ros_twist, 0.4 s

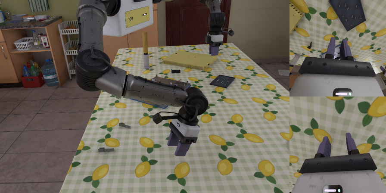R 492 -416 48, -20 -28 -94, -80 60 0, 44. L 390 269 164, 0 -1 -100, 63 -77 1, 18. Base. Camera 752 -976 571, -49 73 -47, 85 53 -6

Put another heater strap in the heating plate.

right_twist: {linear: {x: 0.000, y: 0.000, z: 0.000}, angular: {x: 0.00, y: 0.00, z: 0.00}}
right_gripper: {position: 0.044}
left_twist: {linear: {x: 0.000, y: 0.000, z: 0.000}, angular: {x: 0.00, y: 0.00, z: 0.00}}
left_gripper: {position: 0.018}
cmd_vel: {linear: {x: -0.063, y: 0.105}, angular: {z: -0.554}}
